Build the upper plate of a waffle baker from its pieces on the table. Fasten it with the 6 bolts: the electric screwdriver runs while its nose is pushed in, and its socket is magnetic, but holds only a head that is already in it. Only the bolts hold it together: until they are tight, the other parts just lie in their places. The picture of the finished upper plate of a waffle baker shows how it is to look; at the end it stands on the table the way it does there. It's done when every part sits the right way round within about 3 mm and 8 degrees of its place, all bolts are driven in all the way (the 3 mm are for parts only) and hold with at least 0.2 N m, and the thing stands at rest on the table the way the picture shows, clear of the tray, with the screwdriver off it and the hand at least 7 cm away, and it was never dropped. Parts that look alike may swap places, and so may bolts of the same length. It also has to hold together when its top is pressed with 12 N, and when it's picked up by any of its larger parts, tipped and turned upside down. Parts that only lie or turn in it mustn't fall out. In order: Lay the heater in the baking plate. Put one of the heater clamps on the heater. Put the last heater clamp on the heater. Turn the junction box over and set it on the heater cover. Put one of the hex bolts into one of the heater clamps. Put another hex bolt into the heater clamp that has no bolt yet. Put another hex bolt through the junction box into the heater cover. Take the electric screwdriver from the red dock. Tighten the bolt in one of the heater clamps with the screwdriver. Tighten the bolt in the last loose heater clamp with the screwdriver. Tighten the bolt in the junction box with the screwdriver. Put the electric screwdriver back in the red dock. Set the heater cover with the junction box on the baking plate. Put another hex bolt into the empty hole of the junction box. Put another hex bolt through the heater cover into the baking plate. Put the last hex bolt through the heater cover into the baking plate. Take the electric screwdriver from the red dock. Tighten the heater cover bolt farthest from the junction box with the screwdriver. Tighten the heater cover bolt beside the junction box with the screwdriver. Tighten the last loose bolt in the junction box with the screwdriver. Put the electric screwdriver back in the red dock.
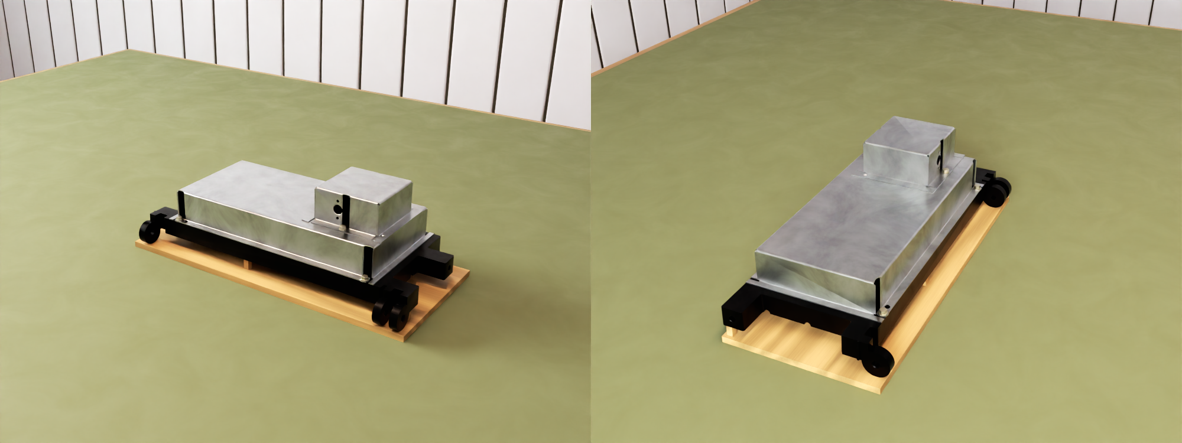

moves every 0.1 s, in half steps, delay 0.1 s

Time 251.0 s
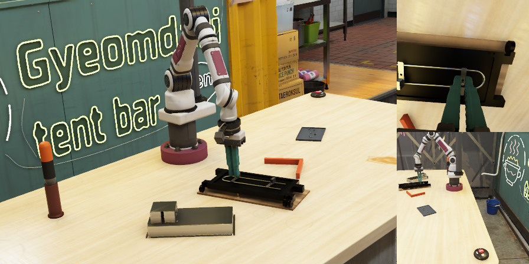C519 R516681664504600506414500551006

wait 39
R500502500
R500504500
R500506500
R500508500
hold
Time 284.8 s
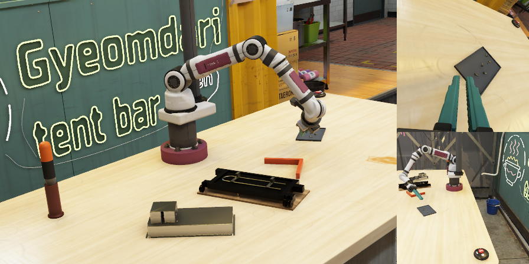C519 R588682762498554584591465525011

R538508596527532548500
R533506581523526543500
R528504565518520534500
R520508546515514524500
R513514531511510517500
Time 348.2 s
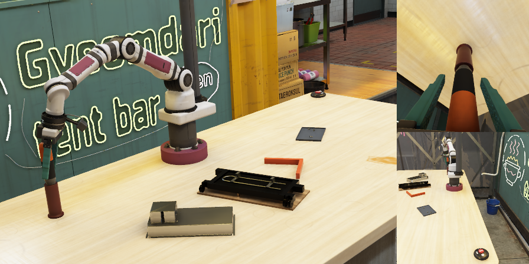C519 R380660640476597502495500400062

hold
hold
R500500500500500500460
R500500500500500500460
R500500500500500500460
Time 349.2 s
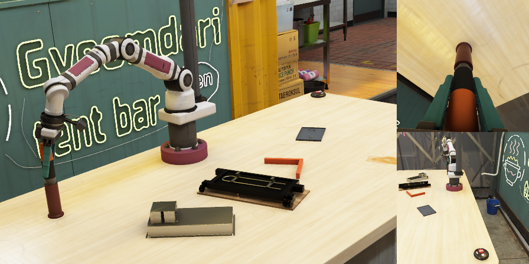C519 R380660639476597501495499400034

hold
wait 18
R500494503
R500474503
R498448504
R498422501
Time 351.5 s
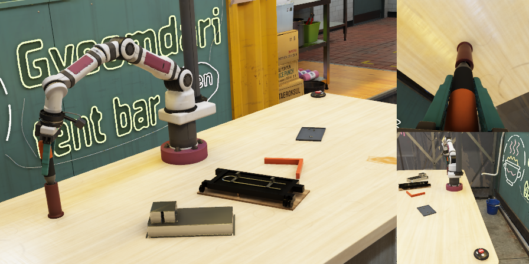C519 R379655640476597501495500400034

R498410501
R499406498
R503406497500496500500
R522420495500478500500
R542440494501460502500
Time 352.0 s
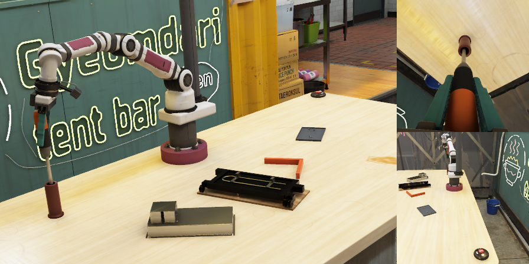C519 R381633639477597500501500400034

R560468494501454502500
R574490496500454500500
R591502495499448498500
R603506493500440497500
R610502492502436499500
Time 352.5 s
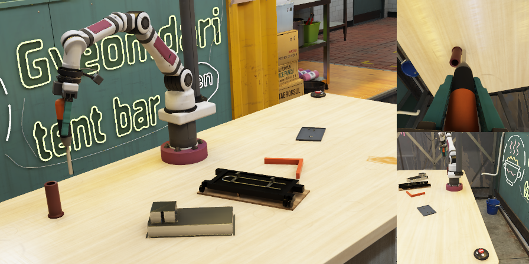C519 R402630637478597489546500411034

R614500494502436499500
R614502494502436499500
R613506495500436497500
R613508495500434497500
R613510495502434499500
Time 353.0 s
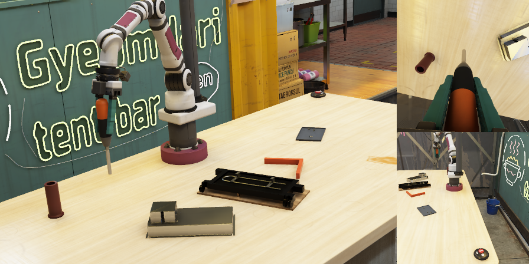C519 R431631635488597478588500452034

R613506495502434499500
R612504498500436497500
R612506498500436497500
R612506501502436499500
R612506504502434499500
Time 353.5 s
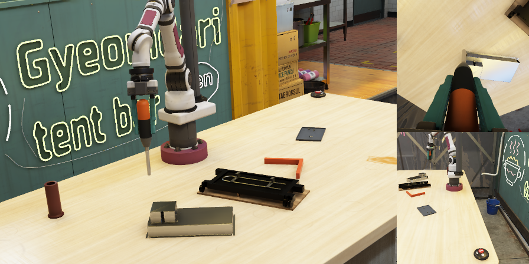C519 R461634635501597476600501508034

R610508508500434497500
R610508511500434497500
R612506514502434499500
R615506514502436499500
R615508514500436497500
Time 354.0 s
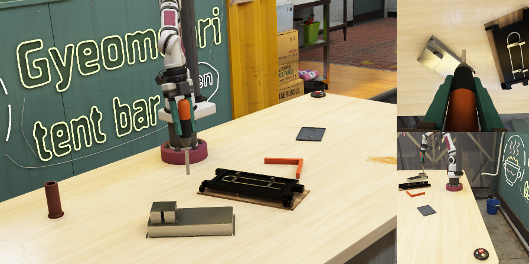C519 R490636638514597481578501562034

R613508518500434497500
R612508522500434497500
R608508525502434499500
R607508526502436499500
R607506529500434497500
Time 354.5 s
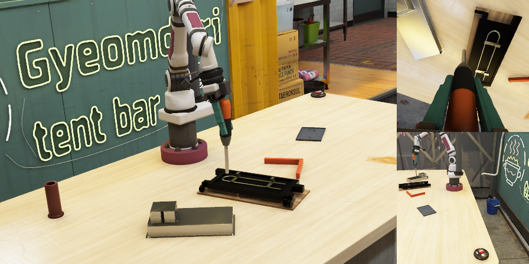C519 R519639644521597493531500595034

R602506530500436497500
R596506525500440497500
R586504520500446497500
R564504515500458497500
R543508511500472500500
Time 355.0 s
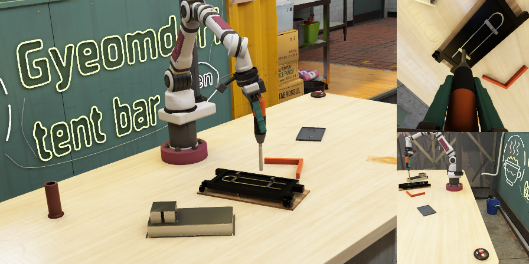C519 R541641650523597505481500598034

R525510505
R513510503
R504508502500500497500
R501506502
hold
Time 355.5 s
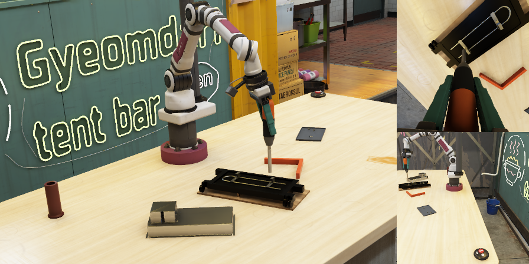C519 R545644651523597506475500597034

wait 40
R500500500
R500508500
R500516500
R500520500
R500518500
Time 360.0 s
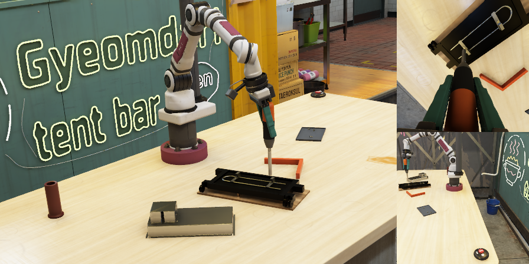C519 R545646651523597506475500597034

R500512500
R500508500
R500506500
hold
R498502501
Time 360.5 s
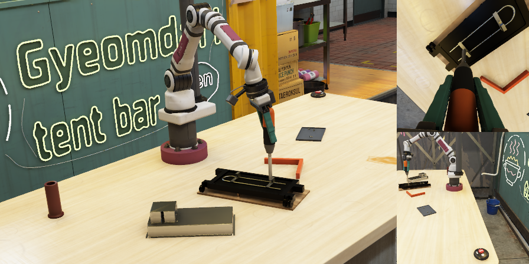C519 R545650651523597506475500597034

hold
R500500500
hold
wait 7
R500500500
R501500502
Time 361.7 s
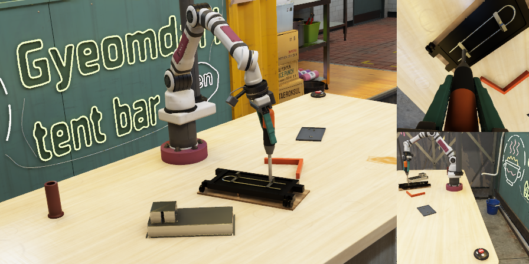C519 R545650651523597506475500597034

R501502502
R501502502
R500502500
R500502500
R500504500
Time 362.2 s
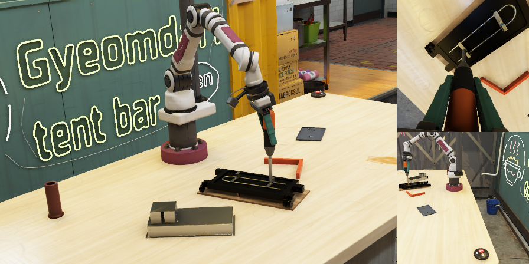C519 R545651651523597506475500597034

hold
R498504501
R500506500
R500506500
hold
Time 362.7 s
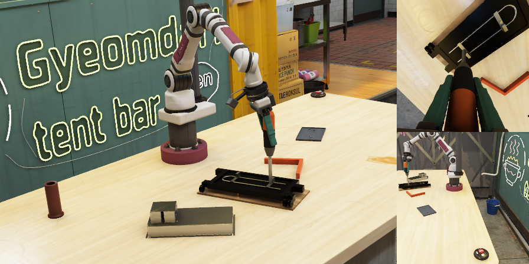C519 R545652651523597506475500597034

hold
hold
hold
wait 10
R501506502
R501508502
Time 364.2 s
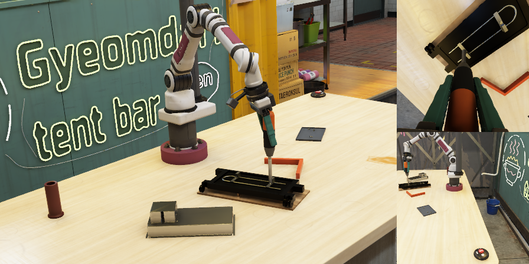C519 R545652651523597506475500597034

R500508500
R500508500
R500510500
hold
hold
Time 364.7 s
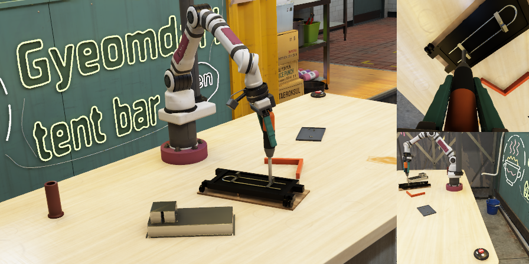C519 R545653651523597506475500597034

R500510500
hold
hold
R501510502
hold
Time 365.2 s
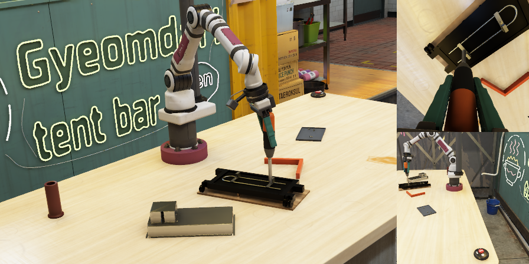C519 R545653651523597506475500597034

R501510502
R500512500
hold
hold
R501512502
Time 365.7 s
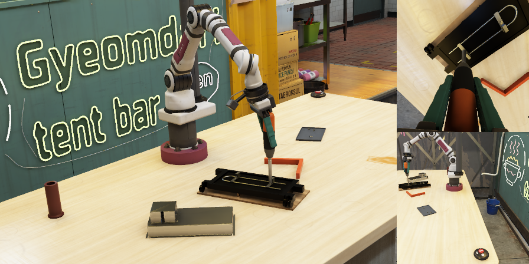C519 R545653651523597506475500597034

hold
hold
hold
hold
hold
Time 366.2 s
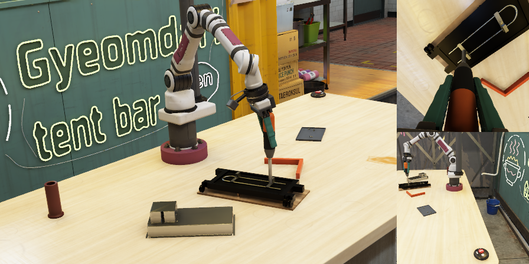C519 R545653651523597506475500597034

hold
hold
hold
hold
hold
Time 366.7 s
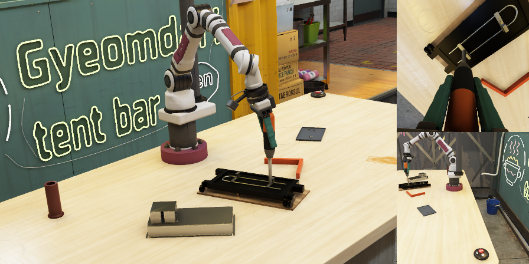C519 R545653651523597506475500597034

hold
hold
hold
hold
hold
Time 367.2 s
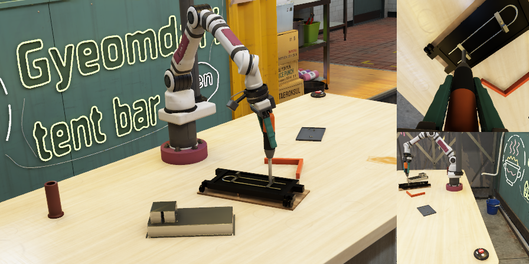C519 R545653651523597506475500597034

hold
hold
hold
hold
hold
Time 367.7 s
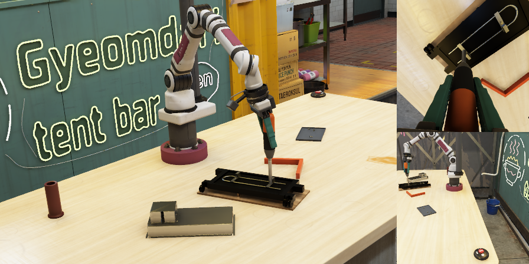C519 R545653651523597506475500597034

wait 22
R501496502
R501482502
R502466499
R500452500502498499500
R482450510500492500500
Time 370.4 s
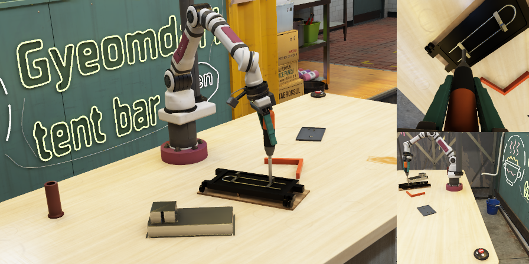C519 R545649651523597506475500597034

R458452524500484500500
R434466536500478500500
R420486545501476502500
R416496546501478502500
R423500542501480502500
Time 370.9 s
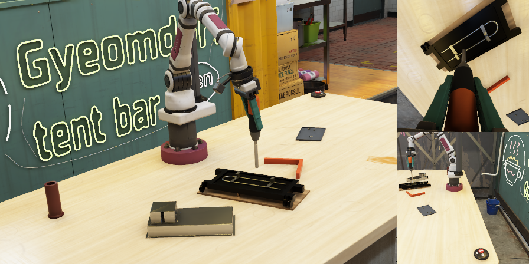C519 R531641660523597509460501592034

R440504534503484503500
R458508524503490503500
R476510512
R489510506
R497508503
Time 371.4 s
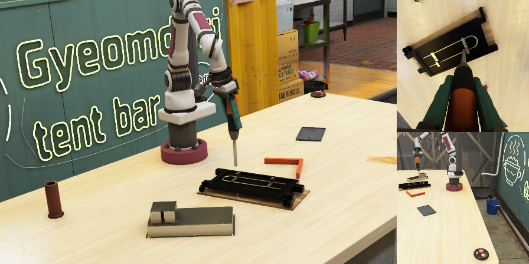C519 R519643666521597512451500587034

R500506500
hold
R500500500
hold
hold
hold
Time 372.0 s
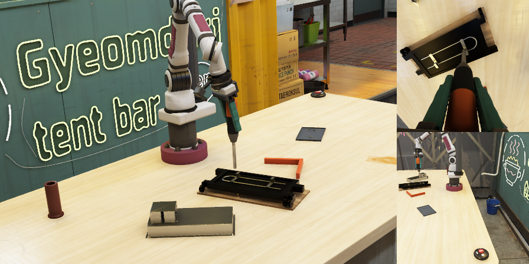C519 R519644666521597512451500587034

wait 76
R500504500
R501512502
R501518502
R500518500
R498514501
R498508501
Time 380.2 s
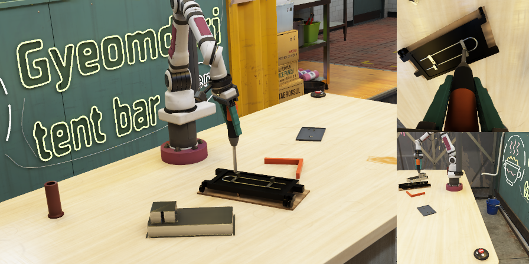C519 R519648666521597512451500587034

R500506500
R500506500
R500504500
hold
R501500502
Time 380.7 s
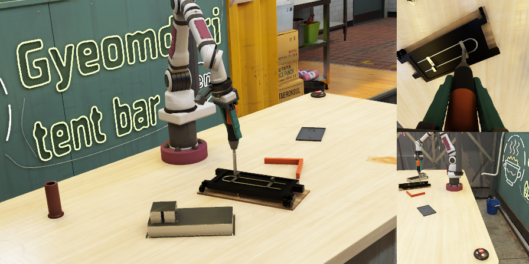C519 R519650667521597512451500587034

hold
hold
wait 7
R500500500
hold
R500500500
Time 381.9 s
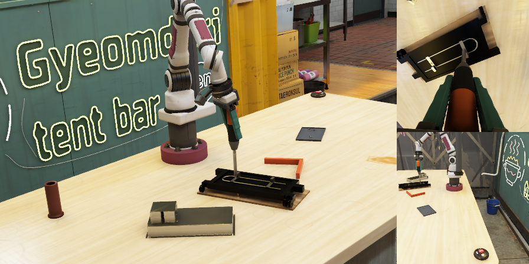C519 R519651667521597512451500587034

R500502500
hold
R497502500
R499502498
R499504498
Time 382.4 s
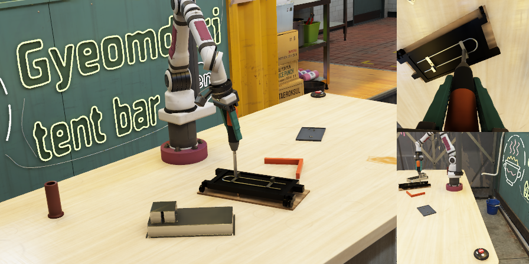C519 R519651667521597512452500587034

R499506498
R499506498
R499506498
R499506498
hold
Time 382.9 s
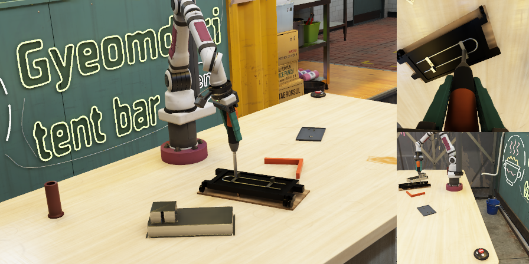C519 R519652667522597513452499587034

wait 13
R499502498
R497500500
R496500498
R497500500
R499498498
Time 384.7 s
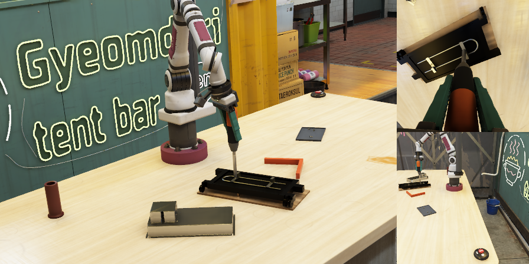C519 R519651666522597512451500587034

hold
R502498499
R501498502
R500500500
R500502500
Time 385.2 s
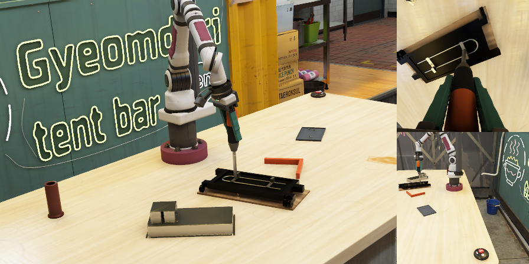C519 R519651666521597512451500587034

R499504498
hold
R500506500
R500506500
hold
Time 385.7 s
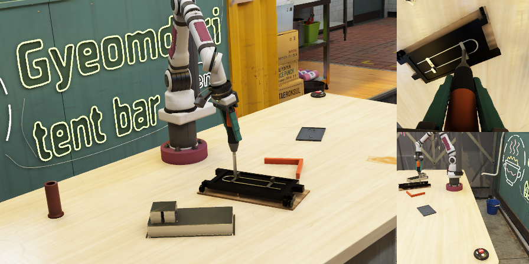C519 R519652666521597512452500587034

hold
hold
hold
hold
hold
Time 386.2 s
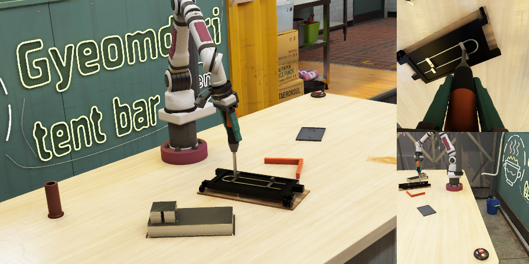C519 R519652666521597512451500587034

hold
hold
hold
hold
hold
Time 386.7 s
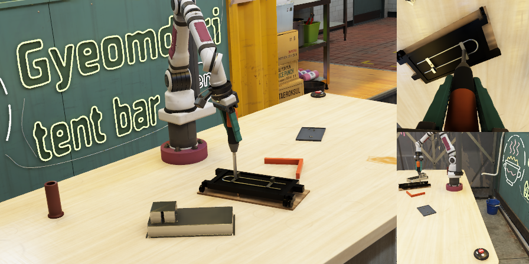C519 R519652666521597512451500587034

hold
hold
R500506500
hold
R500506500
R498506501
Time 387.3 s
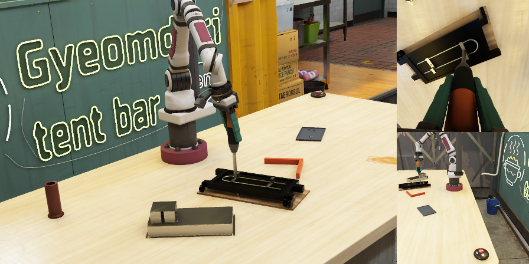C519 R519652666521597512451499587034

R498508501
R498508501
R501508502
R501508502
R500508500
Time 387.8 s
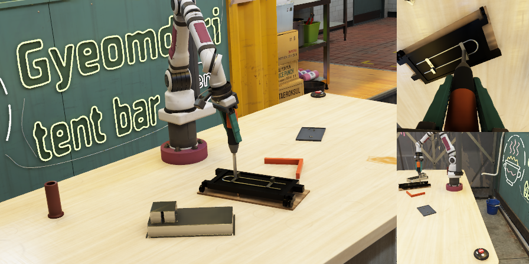C519 R519653667521597512451500587034

hold
R500510500
hold
hold
R498510501
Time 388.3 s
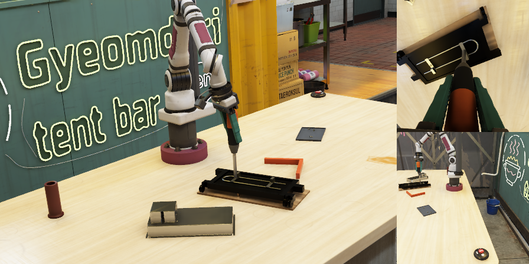C519 R519653666521597512451500587034

hold
hold
hold
hold
hold
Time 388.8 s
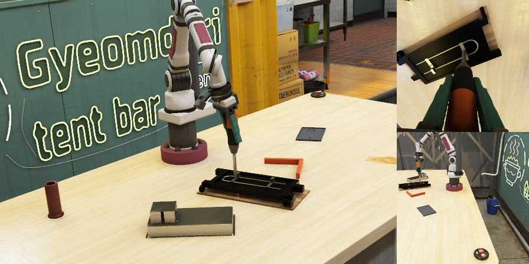C519 R519653666522597512451500587034

hold
hold
hold
hold
hold
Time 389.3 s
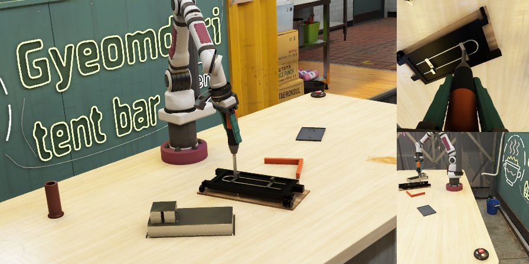C519 R519653666522597512451500587034

hold
hold
hold
hold
hold
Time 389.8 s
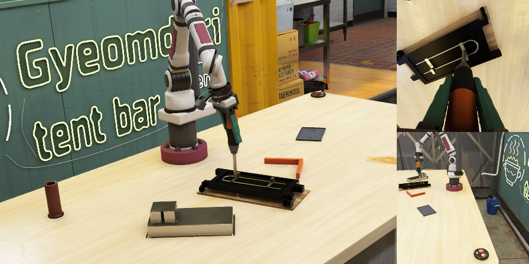C519 R519653666521597512451500587034

hold
hold
hold
hold
hold
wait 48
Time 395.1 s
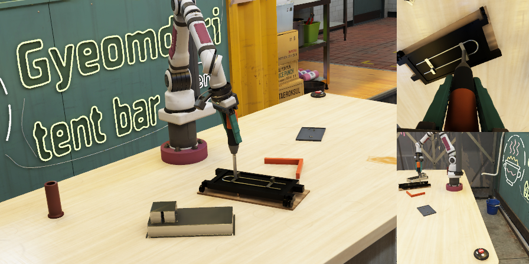C519 R519653666521597512451500587034

hold
hold
hold
hold
hold
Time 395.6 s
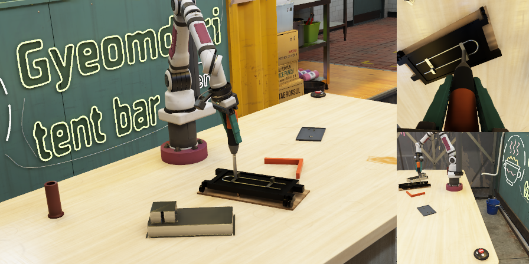C519 R519653666521597512451500587034

hold
hold
R500502500
R500488500
R500472500
R500458500498504501500
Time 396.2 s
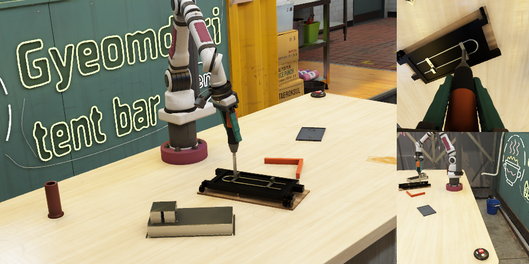C519 R519651666521597512451500587034

R494448492500512500500
R471452472500530500500
R448464450500548500500
R431480432500556500500
R421492423500558500500
